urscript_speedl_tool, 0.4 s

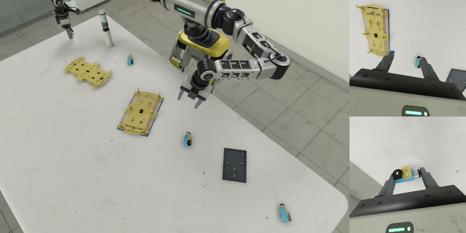R -620 1005 1355, 1 100 -2, 31 -2 -95, 63. L 48 897 745, -28 96 9, 89 29 -36, 69. Base. Camera 1822, -1 80 60, 100 1 0

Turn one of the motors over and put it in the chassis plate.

speedl(in_tool([0.040, 0.065, -0.106, -0.03, 0.14, 0.07]), a=5) # right
rq_move(131) # right
speedl(in_tool([0.086, -0.192, 0.038, 1.14, -0.07, -0.04]), a=5) # left
rq_move(161) # left
set_base([0.000, 0.000, 0.000])
